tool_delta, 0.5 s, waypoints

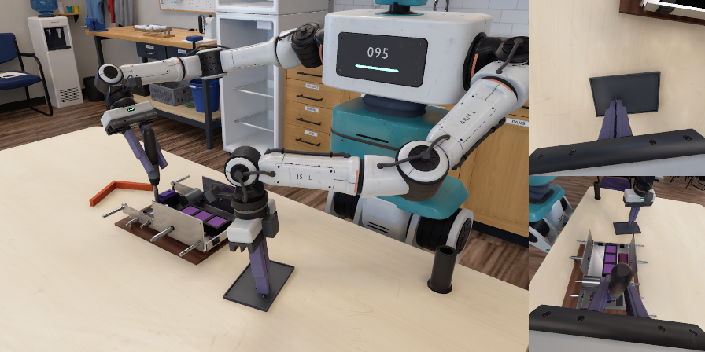R -279 427 994, 48 76 -43, -67 0 -75, 30. L -7 561 690, 13 99 -5, 37 0 93, 2. Base. Camera 577, 0 42 91, 100 1 0

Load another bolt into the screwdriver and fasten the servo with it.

R494499506500500500470 L498500487500500500498 B500500500
